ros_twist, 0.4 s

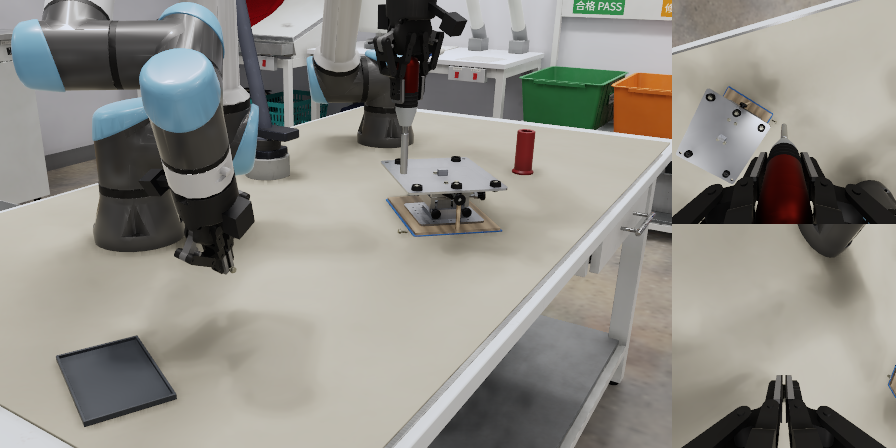R 374 -553 82, -25 43 -87, 0 90 44, 3. L 449 -198 262, -1 2 -100, -24 -97 -2, 38. Camera 962 -1166 433, -52 78 -34, 83 56 0

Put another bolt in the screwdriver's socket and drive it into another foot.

right_twist: {linear: {x: 0.034, y: 0.169, z: 0.013}, angular: {x: 0.60, y: -0.41, z: 0.89}}
right_gripper: {position: 0.000}
left_twist: {linear: {x: -0.053, y: -0.085, z: -0.011}, angular: {x: 0.00, y: 0.00, z: 0.00}}
left_gripper: {position: 0.028}
